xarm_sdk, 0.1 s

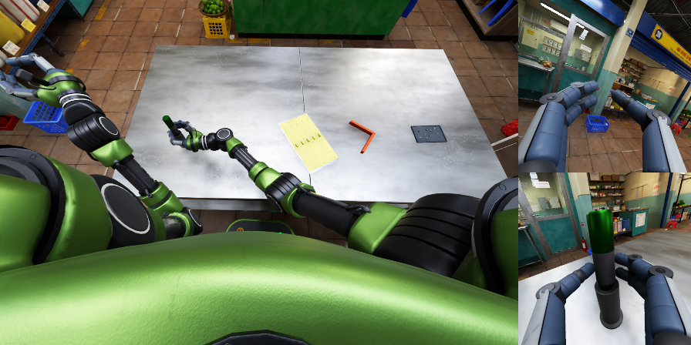R 518 393 881, 49 87 -8, 87 -49 -3, 27, tips 0 -22 145, 12 22 147, -12 22 147. L 433 612 1226, 24 95 22, 92 -29 28, 19, tips 0 19 145, 12 -18 146, -12 -17 146. Base. Camera 89 6 1539, 36 2 -93, 6 -100 0
right.set_servo_cartesian([518.2, 392.5, 881.2, -159.1, -85.3, 39.8])
right.set_gripper_position(184)
right.move_thumb(0.0, -22.4, 145.5)
right.move_index(11.5, 21.9, 146.9)
right.move_middle(-11.5, 22.1, 146.6)
left.set_servo_cartesian([433.5, 612.3, 1226.0, 52.0, -69.5, -157.9])
left.set_gripper_position(127)
left.move_thumb(0.0, 18.6, 145.1)
left.move_index(11.5, -17.7, 146.4)
left.move_middle(-11.5, -17.1, 146.3)
base.move(0.0, 0.0, 0.0)

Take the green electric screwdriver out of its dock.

right.set_gripper_position(76)
right.move_thumb(0.0, -23.4, 145.5)
right.move_index(11.5, 20.9, 146.9)
right.move_middle(-11.5, 17.9, 146.5)
left.set_servo_cartesian([433.7, 612.3, 1225.9, 51.9, -69.5, -157.8])
left.set_gripper_position(129)
left.move_thumb(0.0, 18.7, 145.0)
left.move_index(11.5, -18.4, 146.4)
left.move_middle(-11.5, -17.2, 146.3)
